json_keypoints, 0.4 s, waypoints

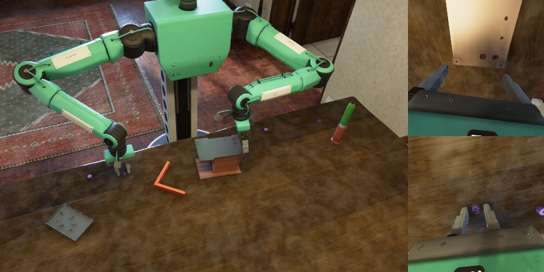R 389 -408 22, 1 0 -100, 0 -100 0, 32. L 502 73 150, 11 13 -98, -95 30 -7, 110. Camera 1303 -425 1096, -65 27 -71, 36 93 2
{"right": {"points": [388.5, -407.8, 141.8, 389.2, -382.2, 21.8, 389.2, -434.1, 21.9]}, "left": {"points": [488.4, 57.3, 268.4, 440.2, 92.6, 145.7, 563.9, 53.9, 154.8]}}

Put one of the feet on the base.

{"right": {"points": [388.2, -408.1, 135.2, 388.7, -392.9, 15.2, 388.7, -423.8, 15.2]}, "left": {"points": [445.8, 127.3, 234.4, 442.8, 174.5, 119.2, 502.3, 145.3, 124.8]}}
